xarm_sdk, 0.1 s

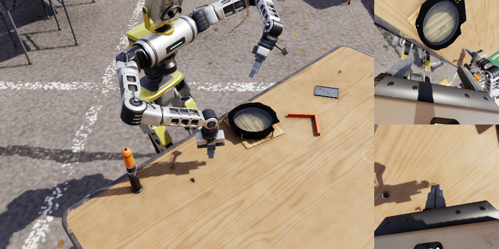R 453 -188 50, 0 1 -100, 68 73 1, 0. L 400 185 235, -10 -50 -86, 38 -82 43, 110. Base. Camera 1128 -946 1188, -53 50 -68, 74 67 -8
right.set_servo_cartesian([453.3, -188.1, 49.7, 179.6, -0.4, 136.9])
right.set_gripper_position(0)
left.set_servo_cartesian([400.3, 185.3, 234.8, 153.3, 15.4, 17.0])
left.set_gripper_position(850)
base.move(0.0, 0.0, 0.0)

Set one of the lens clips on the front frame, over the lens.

right.set_servo_cartesian([453.4, -187.6, 51.2, 179.7, -0.6, 136.9])
right.set_gripper_position(3)
left.set_servo_cartesian([400.2, 181.8, 234.8, 153.3, 15.4, 17.0])
left.set_gripper_position(541)
